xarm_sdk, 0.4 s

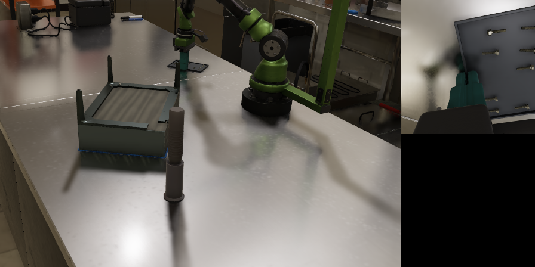R 68 -448 15, 0 -1 -100, -79 -61 1, 3. Camera 977 1098 604, -49 -75 -44, -85 52 5
arm.set_servo_cartesian([67.8, -448.0, 15.4, 179.6, -0.2, -52.4])
arm.set_gripper_position(26)

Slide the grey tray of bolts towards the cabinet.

arm.set_servo_cartesian([109.3, -412.9, 14.4, 180.1, 0.1, -50.7])
arm.set_gripper_position(0)
